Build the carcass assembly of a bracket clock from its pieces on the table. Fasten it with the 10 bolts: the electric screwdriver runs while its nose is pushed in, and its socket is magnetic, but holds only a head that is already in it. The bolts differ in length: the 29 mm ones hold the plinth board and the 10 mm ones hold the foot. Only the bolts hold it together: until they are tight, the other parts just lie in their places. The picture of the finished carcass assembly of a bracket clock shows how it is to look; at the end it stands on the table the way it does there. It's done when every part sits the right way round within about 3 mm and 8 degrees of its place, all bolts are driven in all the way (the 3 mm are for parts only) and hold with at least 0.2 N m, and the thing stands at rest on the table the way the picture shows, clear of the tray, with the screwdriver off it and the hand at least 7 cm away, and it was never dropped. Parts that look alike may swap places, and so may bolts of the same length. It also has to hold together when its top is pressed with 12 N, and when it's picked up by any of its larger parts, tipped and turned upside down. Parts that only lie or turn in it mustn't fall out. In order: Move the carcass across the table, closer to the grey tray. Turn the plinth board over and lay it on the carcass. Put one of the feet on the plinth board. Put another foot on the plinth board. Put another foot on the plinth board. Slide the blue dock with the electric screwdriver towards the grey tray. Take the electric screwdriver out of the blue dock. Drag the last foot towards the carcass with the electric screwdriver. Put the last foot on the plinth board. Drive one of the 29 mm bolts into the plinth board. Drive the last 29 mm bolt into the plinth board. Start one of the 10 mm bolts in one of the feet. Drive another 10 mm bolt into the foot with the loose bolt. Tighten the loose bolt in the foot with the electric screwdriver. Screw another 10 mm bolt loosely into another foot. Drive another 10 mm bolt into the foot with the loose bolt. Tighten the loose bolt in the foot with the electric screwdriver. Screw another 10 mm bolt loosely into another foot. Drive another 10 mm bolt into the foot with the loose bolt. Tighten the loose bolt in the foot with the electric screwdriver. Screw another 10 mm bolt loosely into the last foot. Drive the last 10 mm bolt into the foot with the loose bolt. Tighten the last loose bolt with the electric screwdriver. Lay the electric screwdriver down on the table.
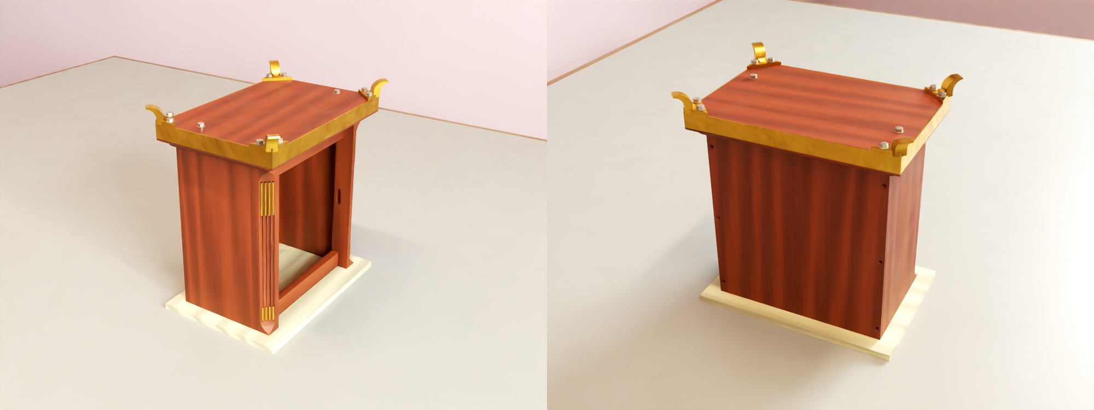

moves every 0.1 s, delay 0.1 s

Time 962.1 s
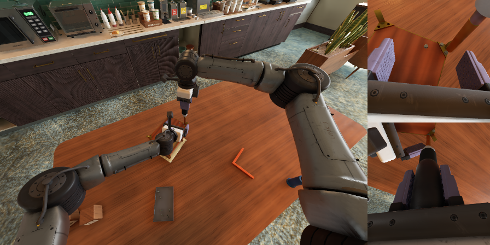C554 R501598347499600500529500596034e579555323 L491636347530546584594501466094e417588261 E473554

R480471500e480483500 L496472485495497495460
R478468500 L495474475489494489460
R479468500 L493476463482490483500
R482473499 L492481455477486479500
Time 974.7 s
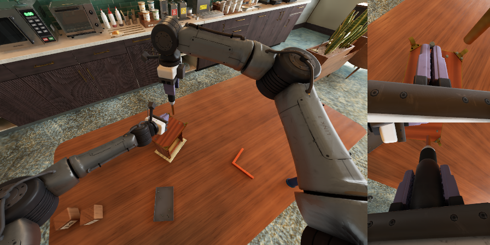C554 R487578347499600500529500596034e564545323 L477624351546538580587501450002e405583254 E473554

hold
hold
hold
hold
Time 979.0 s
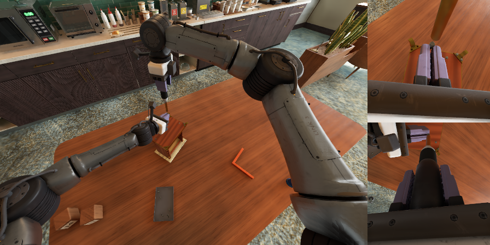C554 R479578352499600500529500596034e554546322 L477624352546538580587500450002e405583255 E473554

R500508500
R500505501
R500503500
R500502500
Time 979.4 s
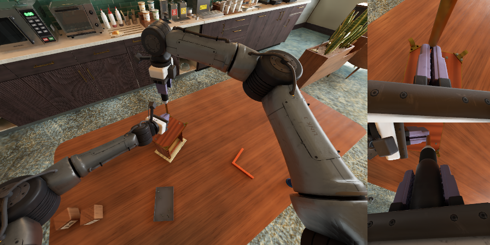C554 R479581352499600500529500596034e555547323 L477624352546538580587500450002e405583254 E473554

R500502500
R500502500
R500503500
R500504500 L501498501502500499500
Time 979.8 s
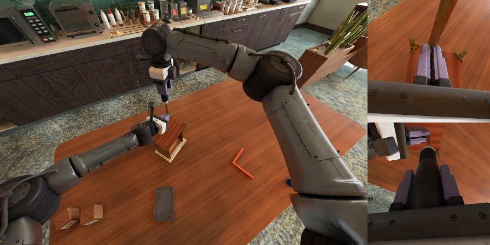C554 R479582352499600500529500596034e555547323 L477625352546539580587500450003e406583255 E473554

L501498501505500497500
R500503500 L501498502509500495500
R499504500 L501498502511500494500
L501498502511500494509
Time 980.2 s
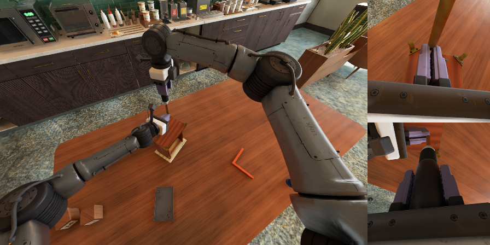C554 R480583352499600500529500596034e555547323 L477625352547530583587500450003e405591253 E473554

R499504500 L501497502511500494500
R500504500 L501497502512500494500
L501498502512500493500
R500504499 L501498501511500494500
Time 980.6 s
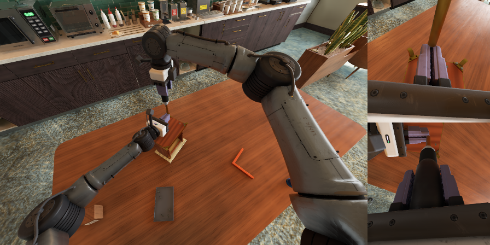C554 R480583352499600500529500596034e555548323 L478625353549514586587501450002e408608247 E473554

L500498501507500496500
hold
hold
hold
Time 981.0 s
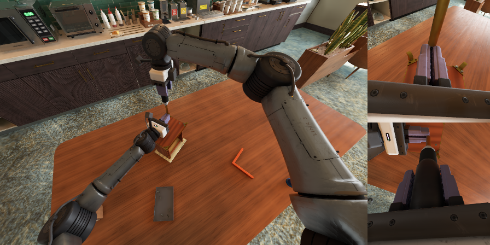C554 R479584352499600501529500596034e555548323 L478625353550505587587501450002e413618243 E473554

R500500500
R500497500
hold
hold
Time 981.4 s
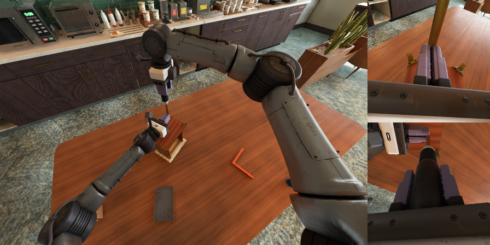C554 R479582352499600500529500596034e555547323 L478624353550505587587501450002e413618243 E473554

hold
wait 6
R499500499
R499497499
R500493500
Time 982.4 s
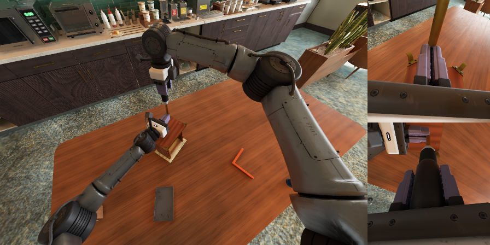C554 R479582352499600500529500596034e555547323 L478625353550505587587500450002e413618243 E473554

R500491500
R500491501
R500494500 L500501500
R500497500
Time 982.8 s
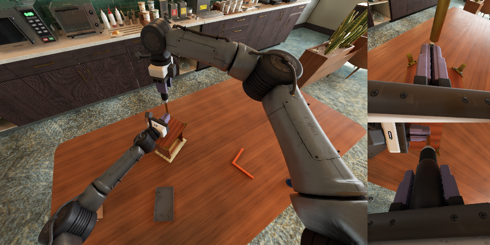C554 R479580352499600500529500596034e554546322 L478624353550504587587500450002e413619243 E473554

hold
hold
hold
hold
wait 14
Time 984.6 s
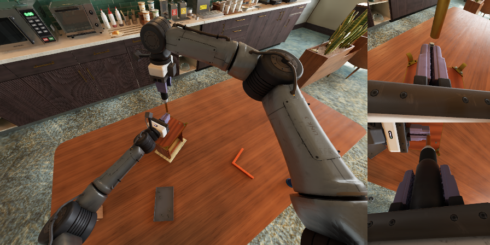C554 R479579352499600500529500596034e555546322 L478624353550504587587500450002e413619243 E473554

hold
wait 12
R500501501
R500504502 L500500501
R500505501 L500499501
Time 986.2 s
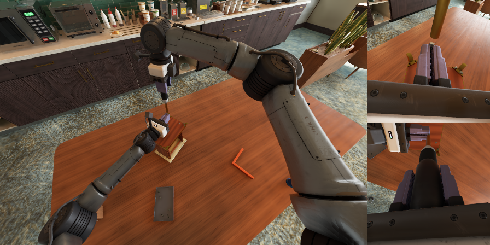C554 R479580352499600500529500596034e555546322 L478624353550504587587500450002e413619243 E473554

R500504500
R500502500
R500502500
R500502500
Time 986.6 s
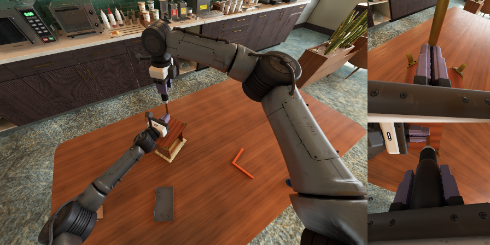C554 R479582352499600500529500596034e555547323 L478624353550504587587500450002e413618243 E473554

R500502500
R500502500
R500502500
R500503500
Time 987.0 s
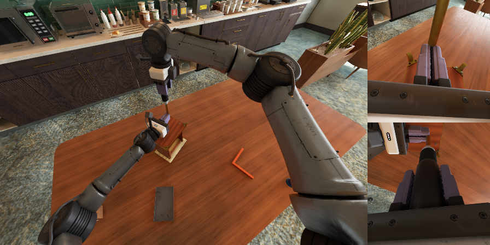C554 R480582352499600500529500596034e555548323 L478625353550505587587500450002e413618243 E473554

hold
R500503500
R500504500
R500505500
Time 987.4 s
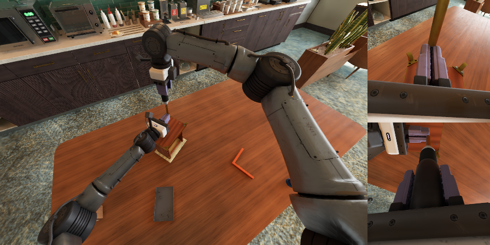C554 R480583352499600500529500596034e555548323 L478625353550505587587500450002e413618243 E473554

R500505500
hold
L500499500
L500498501
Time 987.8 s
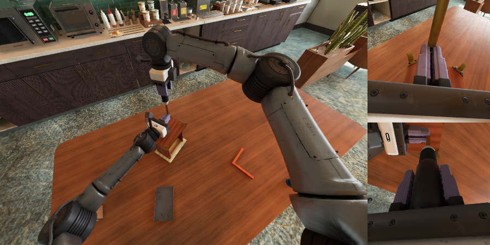C554 R480584352499600500529500596034e555548323 L478625353550505587587500450003e413618243 E473554

hold
hold
L500499500
R500499500 L500500500500500500500
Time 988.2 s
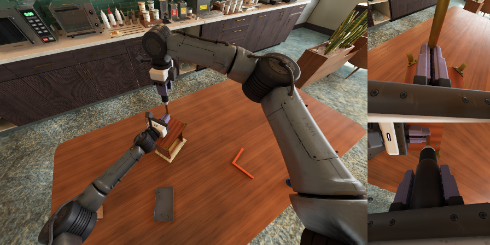C554 R479583352499600500529500596034e555548323 L478625354550505587587500450003e413618244 E473554

hold
hold
hold
hold
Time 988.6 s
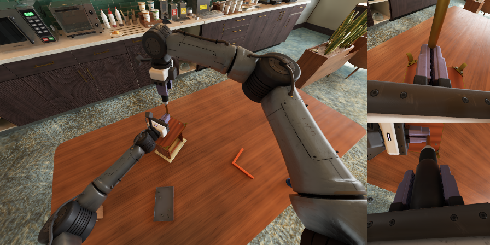C554 R479583352499600500529500596034e555548323 L478625354550505587587500450002e413618244 E473554

L500499500
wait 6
R500499500 L500498500501500500500
hold
L500498500
hold
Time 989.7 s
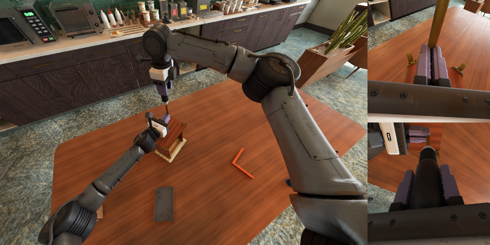C554 R480583352499600500529500596034e555548323 L478624353550505587587501450002e413618243 E473554

R500500501
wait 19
L499499500501500500518
hold
hold
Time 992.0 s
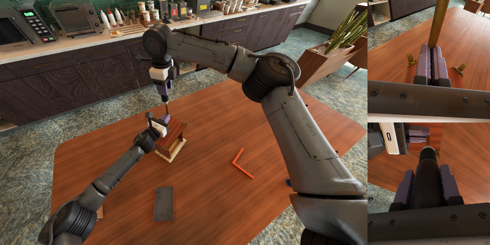C554 R479583352499600500529501596034e555548323 L478624353550504587587501450002e413618243 E473554

hold
L500499500
hold
R499499501 L497501496499499500540
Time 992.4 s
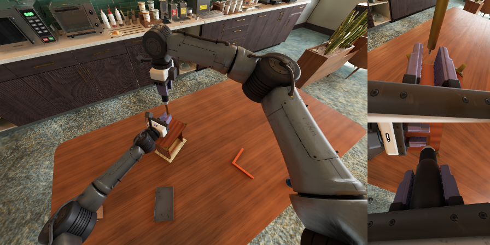C554 R480583352499600500529500596034e555548323 L478624353550504587587501450020e413619243 E473554

R499500503 L492502489498499501540
R499505508 L489504492493500504540
R497513514 L489510507483501509540e481443522
R497519519 L490514522477501512540
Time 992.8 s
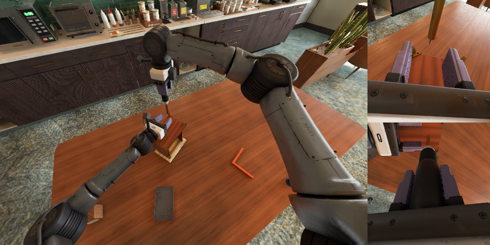C554 R479585355499600500529501596034e554549323 L475626351549513586587501450052e408615242 E473554

R497522522 L489518528477500513538
R498524521 L488518525482499511500
R498522512 L490516514489499507500
R499517504 L495515504
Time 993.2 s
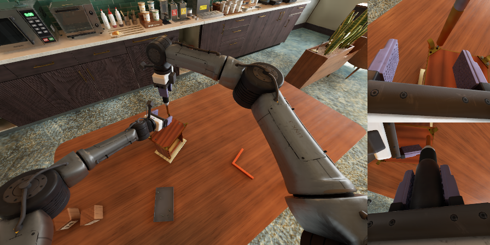C554 R478595363499600500529501596034e550555323 L470633361544544578587501450088e411583258 E473554

R500509500 L500513499
L502509499
L501504501
hold
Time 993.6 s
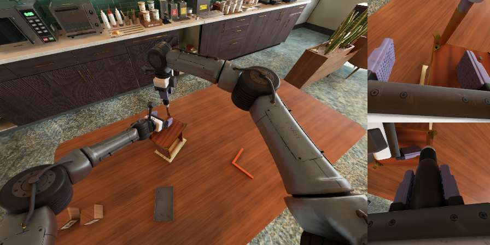C554 R478599363499600500529500596034e549557324 L470637361544546577587500450094e414582260 E473554

hold
hold
hold
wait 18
R499500500
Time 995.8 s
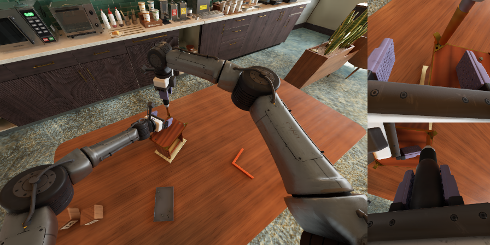C554 R478599363499600500529500596034e549557324 L470637361544546577587500450094e414582260 E473554

R498504501
R498507501
R499507501
R500504500
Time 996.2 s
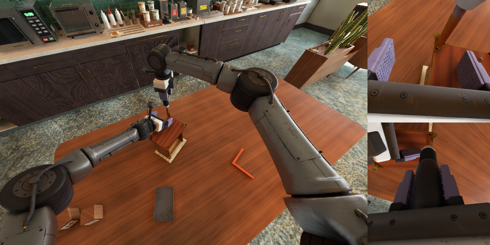C554 R477601363499600500529500596034e549558324 L470637361544546577587500450094e414582260 E473554

R500502500
R500501500
R500502500
R500502500
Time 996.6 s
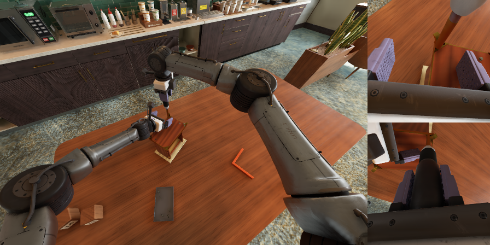C554 R477603364499600500529500596034e549559324 L470637361544546577587500450094e414582260 E473554

hold
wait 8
R500501500
R500503500
R500504500
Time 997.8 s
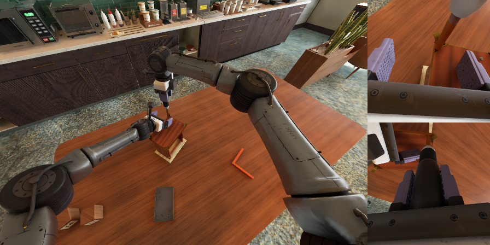C554 R477603363499600500529501596034e549560324 L470637361544546577587500450094e414582260 E473554

R500505500
hold
hold
R500504499
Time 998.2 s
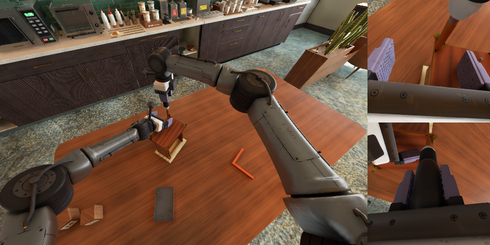C554 R477604364499600499529501596034e549560324 L470637361544546577587500450094e414582260 E473554

hold
hold
L500501499
hold
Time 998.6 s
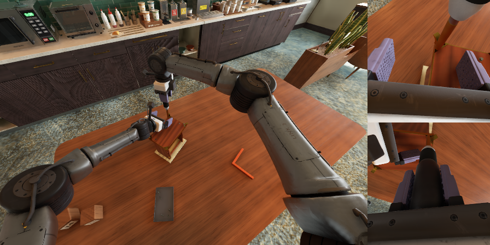C554 R477604363499600500529500596034e549560324 L470637361544546577587500450094e414582260 E473554

R500503500
hold
hold
hold
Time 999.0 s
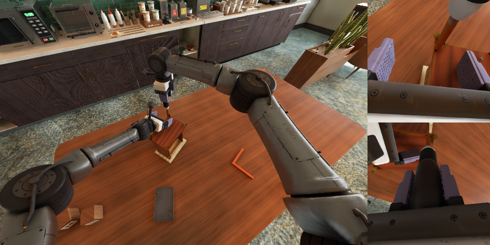C554 R477604363499600500529501596034e549560324 L470637361544546577587500450094e414582260 E473554

hold
hold
hold
hold
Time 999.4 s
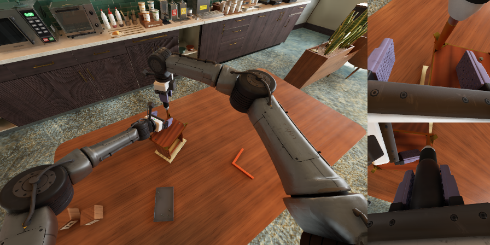C554 R477604363499600500529501596034e549560324 L470637361544546577587500450094e414582260 E473554

hold
hold
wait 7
R500501500
R499498500
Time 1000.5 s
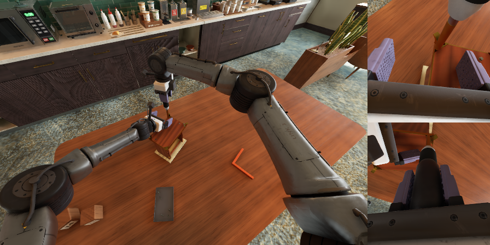C554 R477604363499600500529501596034e549560324 L470637361544546577587500450094e414582260 E473554

R499495500
R499492500
R500487500
R500484500e500489499
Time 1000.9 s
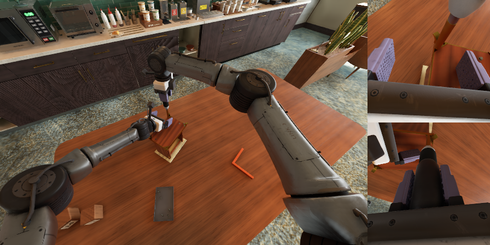C554 R477602364499600500529500596034e548559324 L470637361544546577587500450094e414582260 E473554

R501487500
hold
hold
hold
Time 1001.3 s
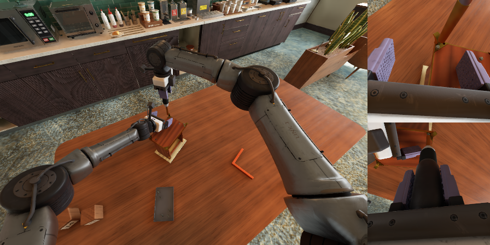C554 R477598363499600500529500596034e549557323 L470638361544546577587500450094e414582260 E473554

hold
hold
hold
hold
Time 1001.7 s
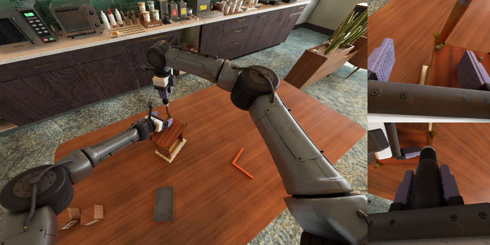C554 R477598363499600500529500596034e549557324 L470638361544546577587500450094e414582260 E473554

hold
hold
hold
hold
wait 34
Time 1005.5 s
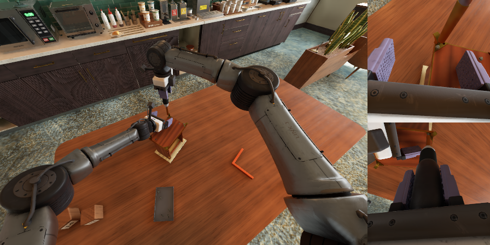C554 R477598363499600500529500596034e549557324 L470638361544546577587500450094e414582260 E473554

hold
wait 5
R501495497 L499497499
R506488491 L498486496
R511479485 L497476493498498498460e487483495
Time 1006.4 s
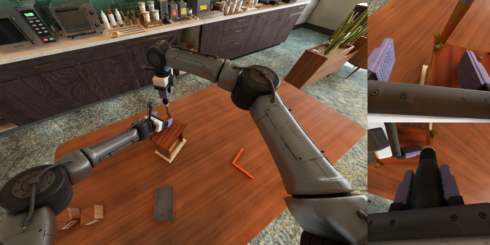C554 R478597362499600500529500596034e549557324 L470637361544546577587500450094e414582260 E473554

R516472481 L497474487493494493460
R518469477e526483499 L498478480487488487460
R518470476 L499481475482483481500
R516473479 L500485471479480477460
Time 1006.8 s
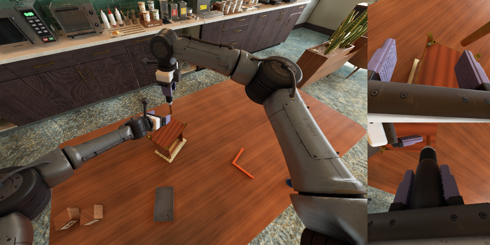C554 R484585354499600500529500596034e558551324 L469626354541550576591483463084e407574257 E473554

R512479484 L501489470478478476460
R508486490 L500491469478476476460e483503486
R504494495 L500494469478475477460
L500496469479474478460
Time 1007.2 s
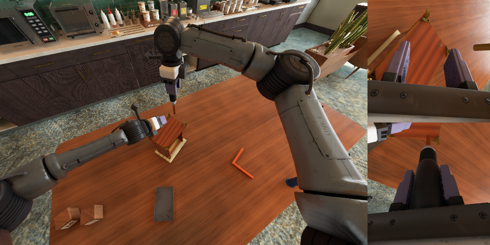C554 R489579348499600500529500596034e565547323 L469622341535561571584446505048e399573251 E473554

L500499469480473478465
L500500469480472478500
L500502470481471479500
L500503470481470480500
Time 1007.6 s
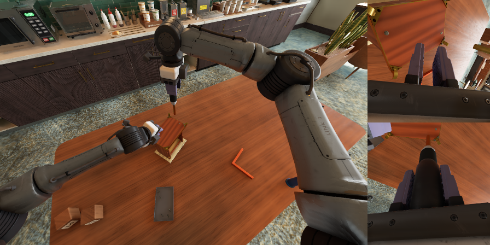C554 R489579348499600500529500596034e566547323 L469621327529571564552432551012e394579246 E473554

L500505469482469481500e495513493
L501507469483469482500
L500509469484468483500
L500511470484467483500
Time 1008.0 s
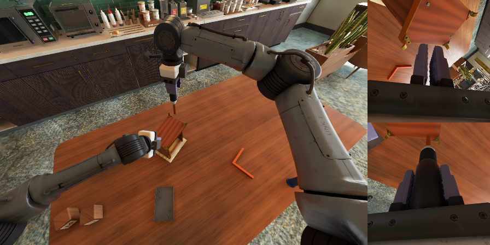C554 R489578348499600500529500596034e566546323 L469622314522579557504441581008e391583242 E473554

L500513470485466484500
L500514469485465485500
L500516469486465487500
L500518469487465488500
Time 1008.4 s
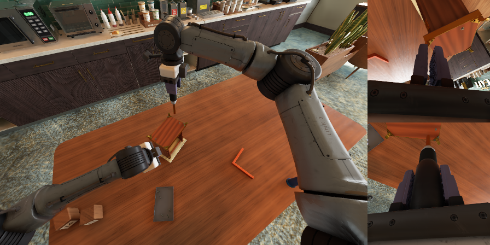C554 R489578348499600500529500596034e566546323 L469627301514587548451465580008e391592239 E473554

L500520469488464488500e503524491
L500522468489463489500
L500524468490462490500
L500525468490462491500
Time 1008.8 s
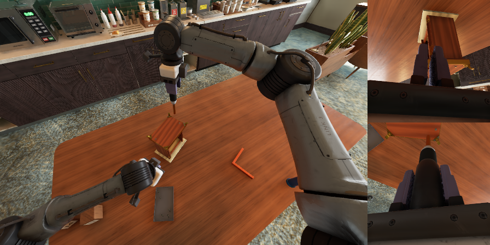C554 R489578348499600500529500596034e566546323 L468636288506592538412487546008e392603235 E473554

L500526469491462492500
L500528469491462493500
L499530468492461494500e510532479
L499532468493460495500
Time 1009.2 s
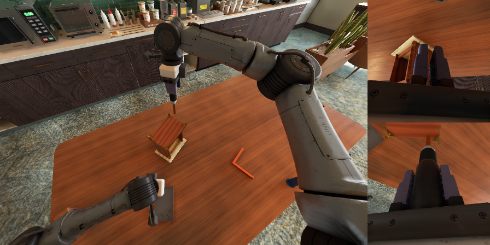C554 R489578348499600500529500596034e566546323 L468647274499596527400501493008e396617228 E473554

L499534468494460497500
L500537468495460498500
L500539468496461499500e514531467
L499540470496462499500
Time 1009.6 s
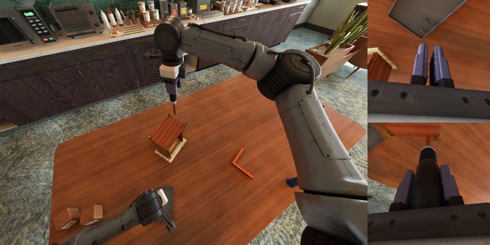C554 R489578348499600500529500596034e566546323 L468663260490598516421502438008e401632216 E473554

L499538474497465500500
L500534479498473500500
L501528489499485500500
L500519497e502504493
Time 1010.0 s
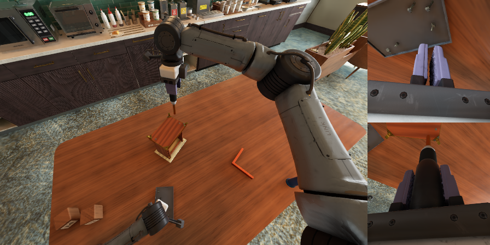C554 R489578348499600500529500596034e566546323 L467678250486599506456499410008e406642202 E473554

L500509501
L499502501
L500500500500500500500
hold
